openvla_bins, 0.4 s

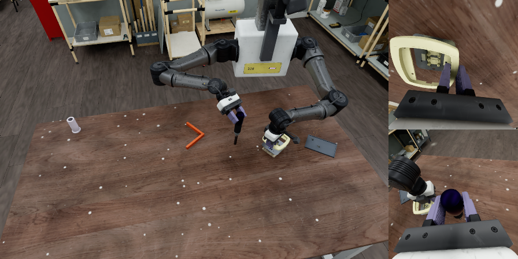R 197 -51 1099, 53 83 -17, -81 45 -37, 37. L 377 67 1218, 2 66 75, -73 52 -44, 15. Base. Camera 1824, -2 -66 -75

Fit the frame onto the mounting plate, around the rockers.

128 128 128 129 127 128 74 127 130 129 128 129 129 0 128 128 128
